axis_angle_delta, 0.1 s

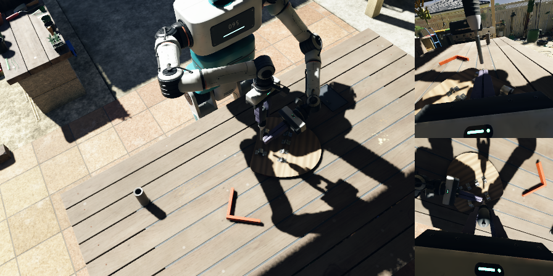R 455 -83 238, 0 0 -100, 18 -98 0, 31. L 450 -59 51, 0 -97 -25, -100 0 0, 2. Base. Camera 1113 -584 1287, -54 21 -81, 51 85 -12

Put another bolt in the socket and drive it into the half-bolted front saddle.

right position: -0.1 0.7 -0.1; rotation: 0.00 0.00 -1.00 19.5; gripper: 2.2
left position: 0.0 0.0 0.0; rotation: 0.79 -0.59 0.18 0.1; gripper: 0.0
base: 0.0 0.0 0.0
